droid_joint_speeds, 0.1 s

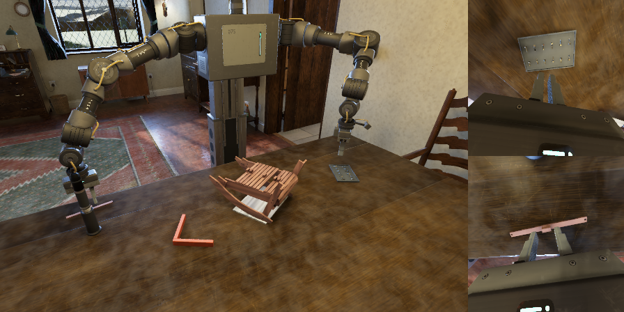R joints 58 68 -124 48 -29 26 -103, 312 -755 35, 0 0 -100, 21 -98 0, 34. L joints 85 35 -124 92 -53 -5 9, 505 305 108, 0 0 -100, 68 -73 0, 10. Torso joints 857. Base. Camera 1287 -552 657, -81 34 -47, 40 92 -2

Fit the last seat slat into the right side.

[-0.14, -0.11, 0.02, -0.17, 0.09, 0.09, 0.05, 0.69, 0.00, 0.00, 0.00, 0.00, 0.00, 0.00, 0.00, 0.91, 0.000, 0.000, 0.000, 0.00]
